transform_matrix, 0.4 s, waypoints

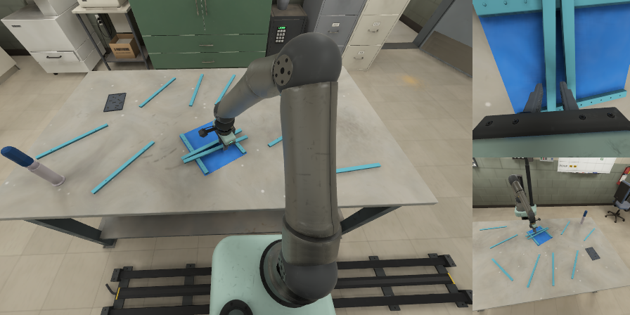R 526 197 31, 16 9 -98, 85 50 18, 30. Base. Camera 4 149 671, 57 -1 -82, -2 -100 0
matrix: -0.504 0.848 0.163 0.526 0.864 0.496 0.087 0.197 -0.007 0.185 -0.983 0.031; gripper: 0.030
base: 0.000 0.000 0.000

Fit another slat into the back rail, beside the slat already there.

matrix: -0.534 0.809 0.246 0.532 0.845 0.511 0.156 0.201 0.001 0.292 -0.957 0.033
